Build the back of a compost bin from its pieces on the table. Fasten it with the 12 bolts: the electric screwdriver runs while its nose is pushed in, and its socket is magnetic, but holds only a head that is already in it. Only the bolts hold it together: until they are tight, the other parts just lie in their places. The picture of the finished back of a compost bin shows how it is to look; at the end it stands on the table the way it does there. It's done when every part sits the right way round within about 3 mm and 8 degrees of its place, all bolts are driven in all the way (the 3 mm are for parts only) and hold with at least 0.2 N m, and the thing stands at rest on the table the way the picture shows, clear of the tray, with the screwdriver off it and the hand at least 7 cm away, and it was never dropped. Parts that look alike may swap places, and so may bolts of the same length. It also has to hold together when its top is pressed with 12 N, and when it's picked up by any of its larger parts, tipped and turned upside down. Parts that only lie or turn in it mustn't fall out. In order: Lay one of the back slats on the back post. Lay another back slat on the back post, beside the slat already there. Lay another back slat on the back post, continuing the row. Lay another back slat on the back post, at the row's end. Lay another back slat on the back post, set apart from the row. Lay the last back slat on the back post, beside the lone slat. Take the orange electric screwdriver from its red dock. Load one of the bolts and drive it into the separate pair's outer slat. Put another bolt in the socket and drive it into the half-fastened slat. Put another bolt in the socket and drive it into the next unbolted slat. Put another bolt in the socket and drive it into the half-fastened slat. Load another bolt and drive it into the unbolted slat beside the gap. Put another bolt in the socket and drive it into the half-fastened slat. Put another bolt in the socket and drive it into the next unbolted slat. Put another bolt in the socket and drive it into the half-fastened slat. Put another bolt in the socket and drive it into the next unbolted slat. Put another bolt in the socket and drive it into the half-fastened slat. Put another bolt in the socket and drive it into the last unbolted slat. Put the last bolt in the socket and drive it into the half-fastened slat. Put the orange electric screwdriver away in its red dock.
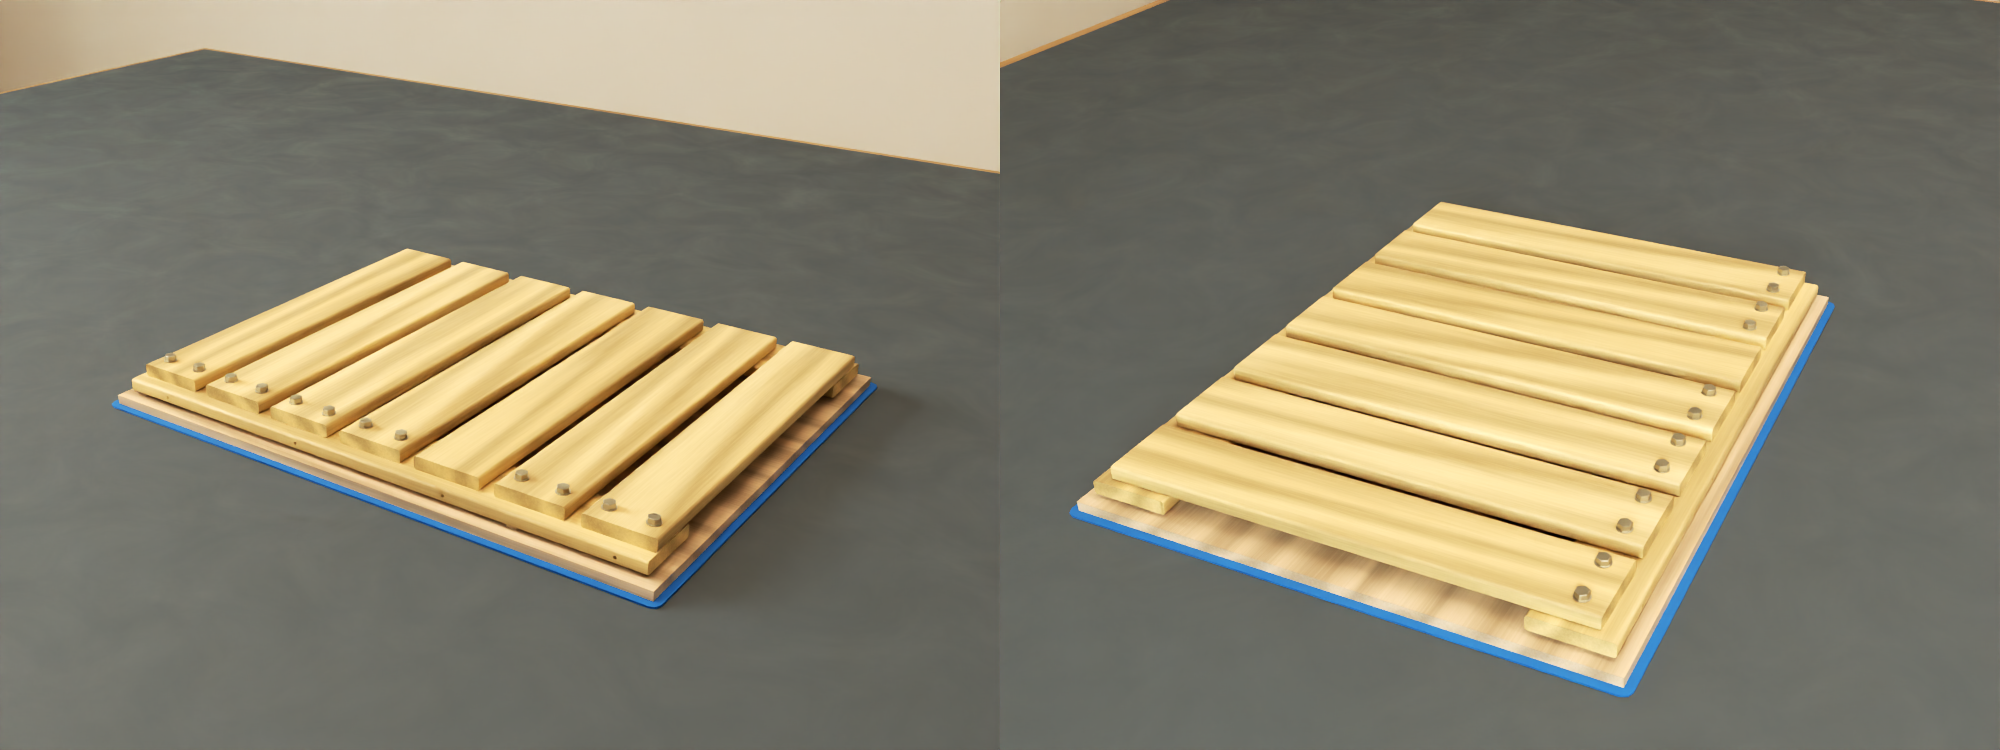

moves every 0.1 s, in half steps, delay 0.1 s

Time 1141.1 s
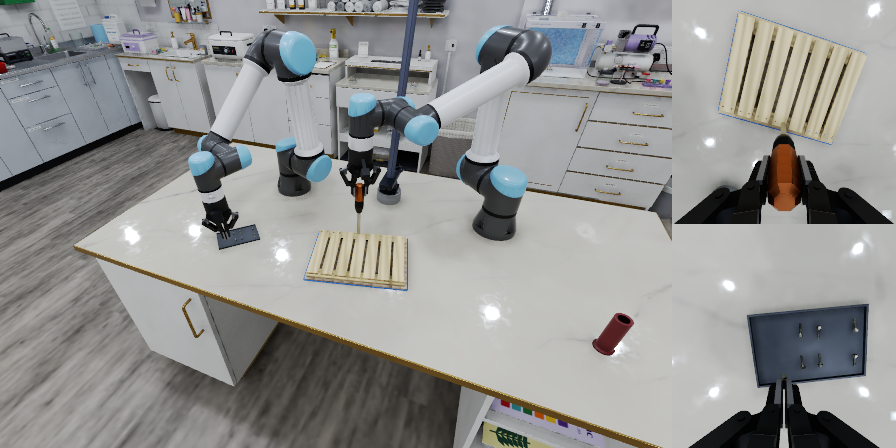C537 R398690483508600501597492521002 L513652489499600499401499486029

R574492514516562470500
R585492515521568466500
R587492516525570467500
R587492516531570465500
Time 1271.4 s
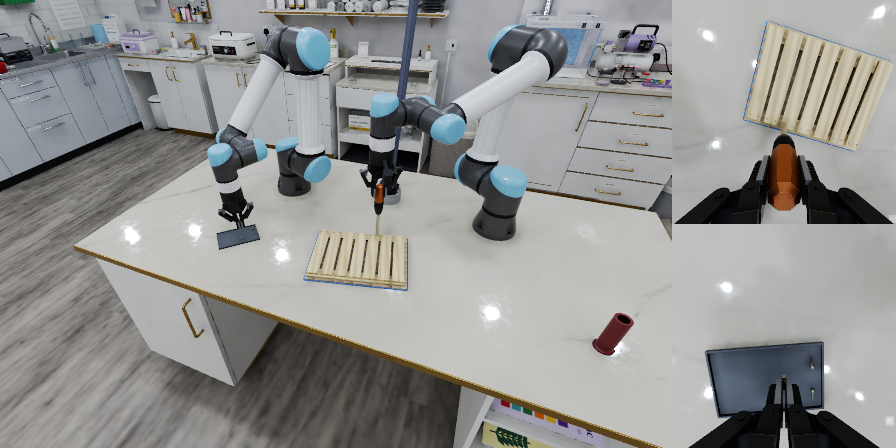C537 R407691497507600502597493525002 L529652487500600499401500486029

R561494495516564470500
R565492494521570466500
R570492495527570466500 L501508502
R572492494530568467500
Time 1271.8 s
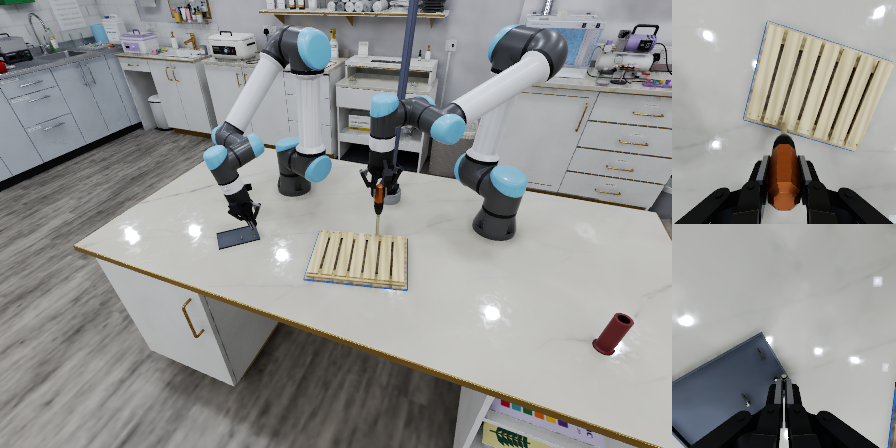C537 R420689496530595505593472475002 L529652487500600499401500486029

R572494494536568468500
R572492494540566466500
R572492496544564467500
R570492496547560468500 L500508500
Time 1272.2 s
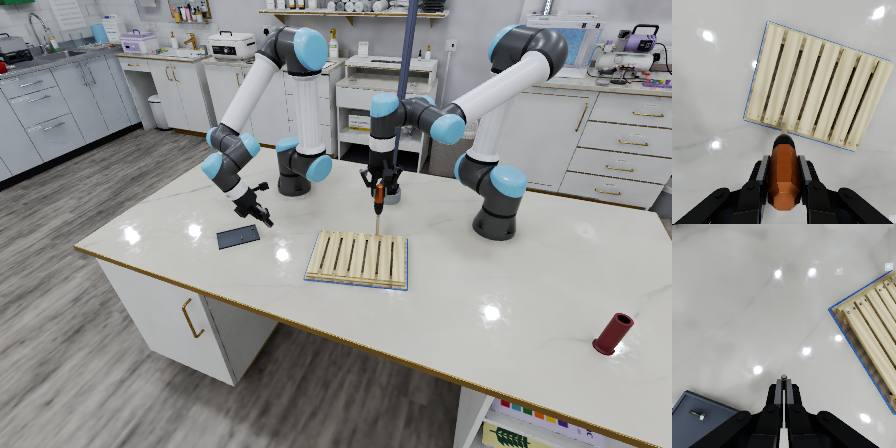C537 R436687495555583509560468426002 L529652487500600499401500486029

R565490498548554472500
R558490498547546475500
R547488497538534480500 L502508499
R535490497527522485500
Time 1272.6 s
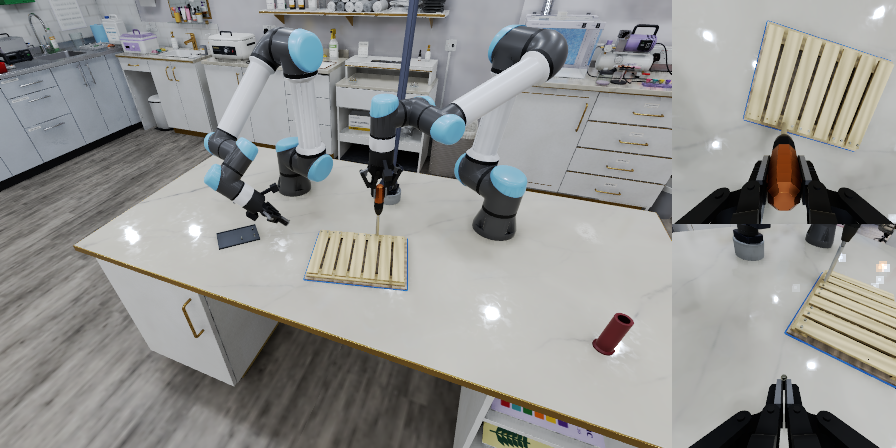C537 R450685494573568511523491403002 L529652487500600499401500486029

R520490498514514491500
R512492498507506496500
hold
hold
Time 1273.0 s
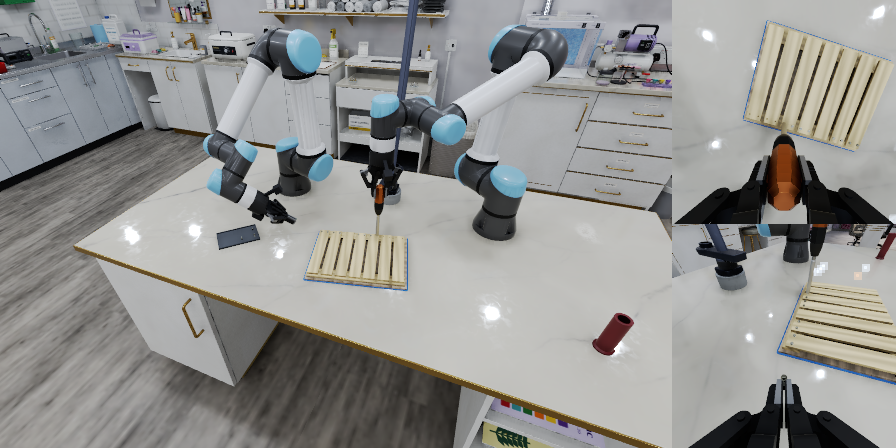C537 R454683494577563511515500401002 L530652487500600499401500486029

L500508500
hold
hold
hold
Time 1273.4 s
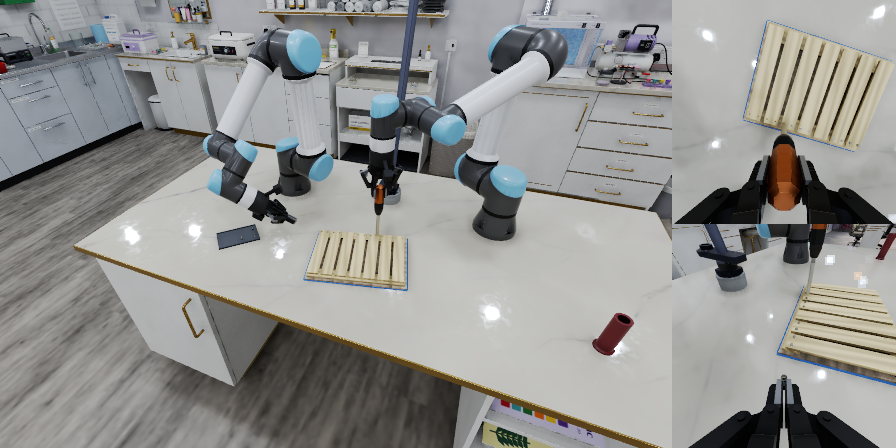C537 R454683494577563511515500401002 L529652487500600499401500486029

hold
L500508500
hold
hold
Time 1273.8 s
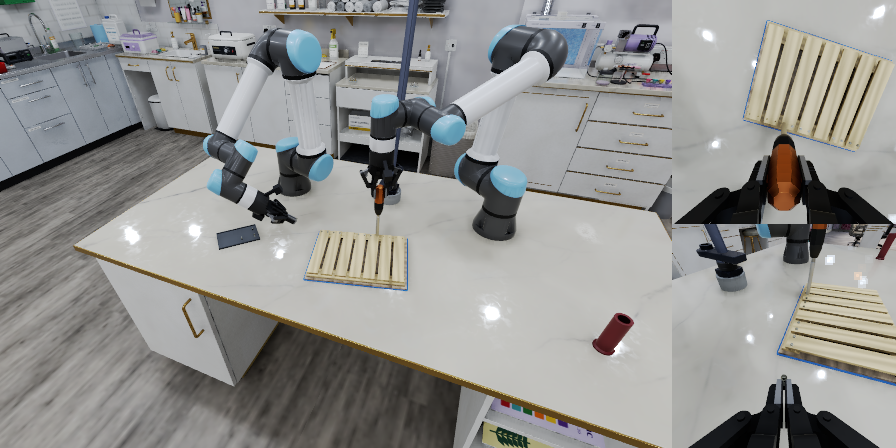C537 R454683494577563511515500401002 L529652487500600499401500486029

hold
hold
hold
hold
